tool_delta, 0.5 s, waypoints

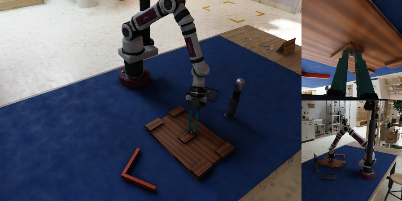R 176 700 637, -11 82 -56, 97 -4 -25, 12. Camera 741, 0 65 76, 100 -1 0

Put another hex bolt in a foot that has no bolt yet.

R503503475499504491500
